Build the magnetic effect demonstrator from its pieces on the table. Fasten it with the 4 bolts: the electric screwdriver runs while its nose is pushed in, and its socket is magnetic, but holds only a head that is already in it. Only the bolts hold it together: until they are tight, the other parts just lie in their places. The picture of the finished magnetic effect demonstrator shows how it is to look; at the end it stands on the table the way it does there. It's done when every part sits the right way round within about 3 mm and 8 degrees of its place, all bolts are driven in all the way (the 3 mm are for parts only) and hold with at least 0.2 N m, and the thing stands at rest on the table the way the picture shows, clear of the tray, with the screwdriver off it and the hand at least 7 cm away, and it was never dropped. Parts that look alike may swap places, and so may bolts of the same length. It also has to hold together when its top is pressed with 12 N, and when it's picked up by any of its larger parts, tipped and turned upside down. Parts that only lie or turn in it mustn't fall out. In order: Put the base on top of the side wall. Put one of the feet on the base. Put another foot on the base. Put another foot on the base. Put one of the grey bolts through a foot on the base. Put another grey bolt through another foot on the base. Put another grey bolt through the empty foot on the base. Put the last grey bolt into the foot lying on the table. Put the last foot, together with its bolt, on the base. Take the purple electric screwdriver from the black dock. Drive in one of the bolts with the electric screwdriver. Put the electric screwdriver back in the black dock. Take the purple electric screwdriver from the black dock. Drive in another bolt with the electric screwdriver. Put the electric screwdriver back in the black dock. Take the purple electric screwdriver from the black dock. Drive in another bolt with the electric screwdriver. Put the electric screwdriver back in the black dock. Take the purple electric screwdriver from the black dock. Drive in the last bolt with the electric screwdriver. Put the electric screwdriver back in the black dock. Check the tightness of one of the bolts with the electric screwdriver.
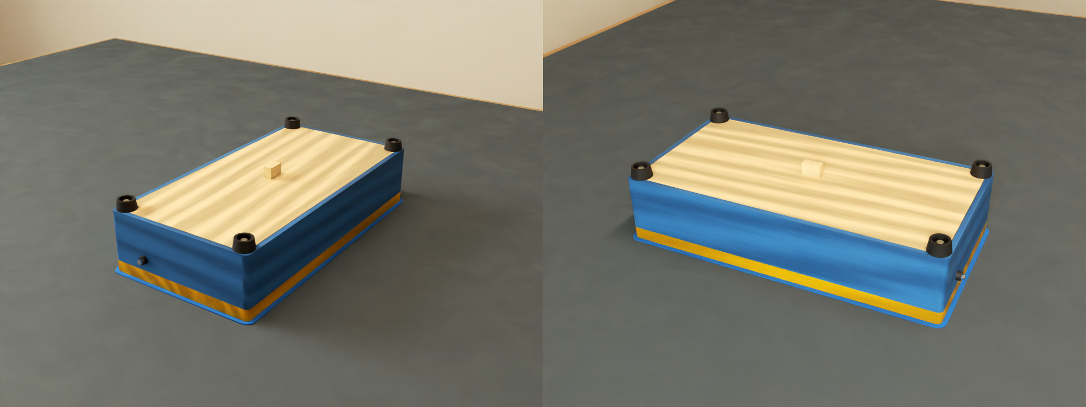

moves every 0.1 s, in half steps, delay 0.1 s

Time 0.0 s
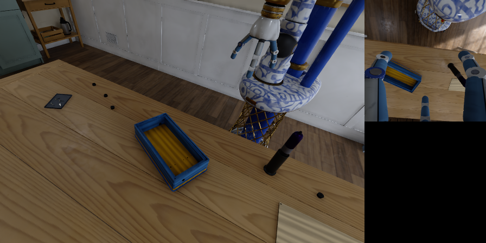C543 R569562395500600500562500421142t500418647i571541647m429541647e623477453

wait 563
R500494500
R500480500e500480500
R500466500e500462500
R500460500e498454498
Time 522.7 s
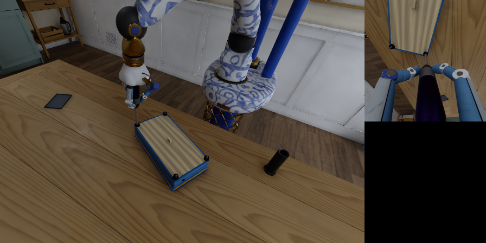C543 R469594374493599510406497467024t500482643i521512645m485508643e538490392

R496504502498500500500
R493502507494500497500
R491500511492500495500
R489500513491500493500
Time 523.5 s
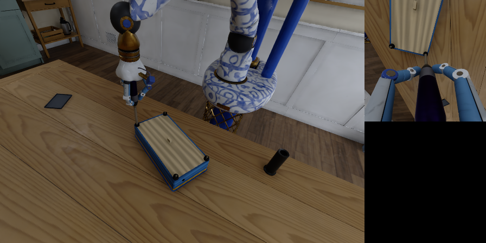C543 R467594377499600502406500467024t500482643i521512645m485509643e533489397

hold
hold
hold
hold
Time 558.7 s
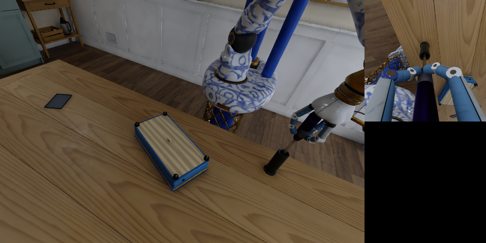C543 R604594340489599508405492469023t500482643i514496640m484519644e584483393

R500566500
R500554502t500512494
R500538502
R498524500
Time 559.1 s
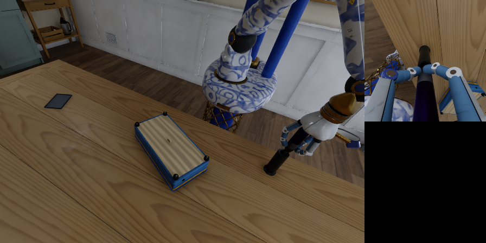C543 R604607340489599508405493469023t500482643i514496640m484519644e586488388

R498516500
R500512500
R500510500
hold
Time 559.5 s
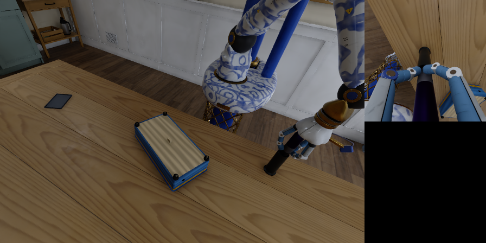C543 R604611340489599508405492469022t500482643i514496639m484519644e587489386

hold
R502500498
hold
Rm521477484
R502502498t500507497i492499496m513488493
Rt500501500i499500500m501499500
Rt500499500i501500500m499500500
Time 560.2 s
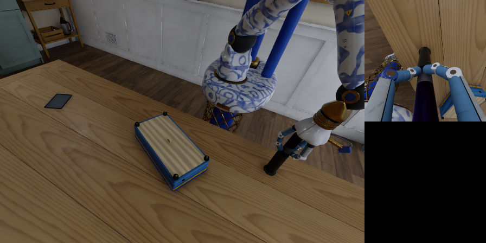C543 R603611340489599508405492469023t500482643i514496640m483520645e587490386

Rt500498500i501501500m499500500
Rt500498500i502501500m500500499
Rt500498500i502502500m500500499
hold
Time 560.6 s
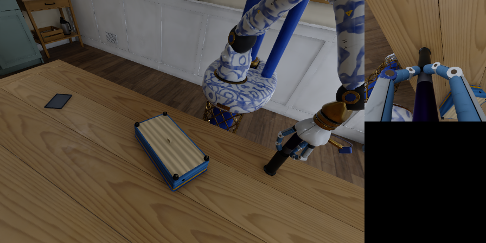C543 R604611340490599508405493469029t500479644i516497640m480522645e587490386

hold
Rt500496500i506505502m496499500
Rt500487502i514514505m488502501
Rt500485503i515517506m483501502
Rt500487502i512516504m487500501
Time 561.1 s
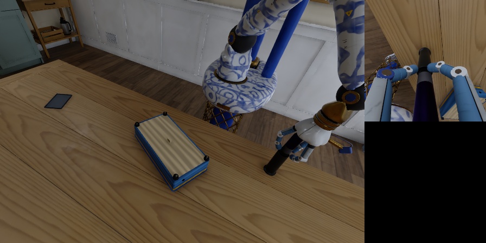C543 R604611340490599508405493469048t500469645i526508644m471522646e587490386

Rt500493501i507510502m495498501
Ri504506501m500497500
R498494500
R498480500
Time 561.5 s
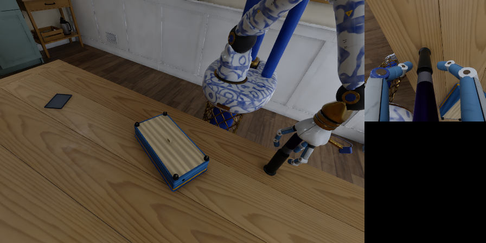C543 R604611340490599508405493469061t500462646i533518646m466520646e587489386

R500462500
R500442502t500499500
R500426502
R500412502
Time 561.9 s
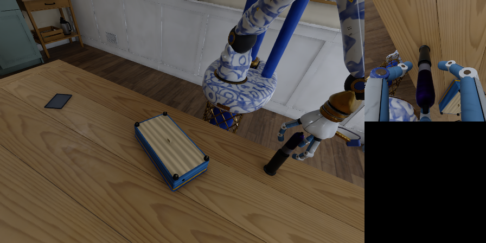C543 R604600340490599508405493469062t500461646i533519646m466520646e585484392

R500412500i500501500
R500422500
R502440498502500500500
R502456498
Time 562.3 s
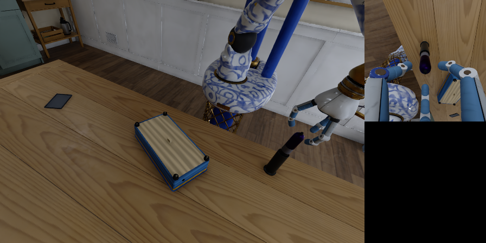C543 R604583340490599507405493469062t500461646i533519646m466520646e582479400

R500476500
R498490500
hold
R500500500
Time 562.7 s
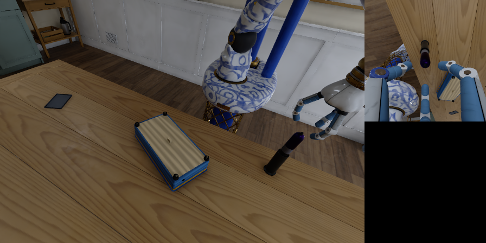C543 R604580340490599508405493469062t500461646i533520646m466520646e582479401

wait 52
Ri500499500m501500500
R498502502496500496500t500502500i497498500m503498500
R493508505491500489500t500505499i493496498m507496498
R491510507489500487500t500508498i489494497m511494497
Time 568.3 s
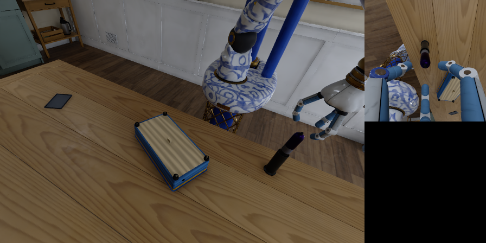C543 R604581340492599506405494469060t500462646i532518646m467519646e580478402

R491508507491500489500t500499501i502501501m499501501
R496504504495498493500i505503502m495503502
Ri507504502
R500500500498500498500
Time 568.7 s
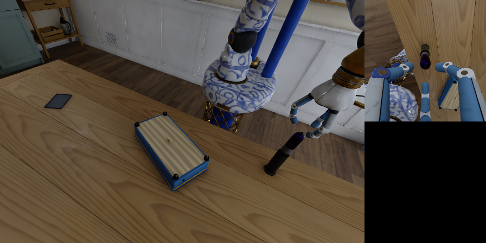C543 R602582341498600501405499468057t500463647i531518647m469518647e578476405

hold
hold
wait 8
R500502502t500497500i503501500m498501500
R500516502t500496500i504502500m497502500
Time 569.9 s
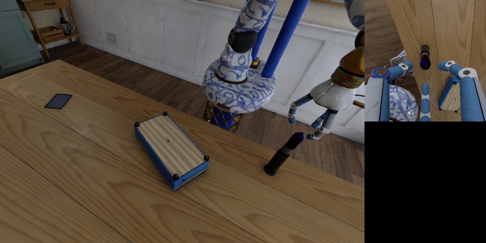C543 R603582341499600500405499469060t500462647i533519647m467519647e578476405

R502532504
R502548504
R500562504
R500572502
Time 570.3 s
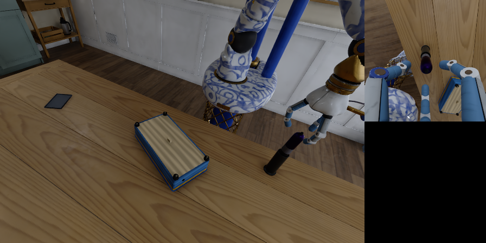C543 R603590342499600500405499469067t500458647i536521647m464521647e580478401

R500576500
R500566500500500500500
R500552502
R500536502
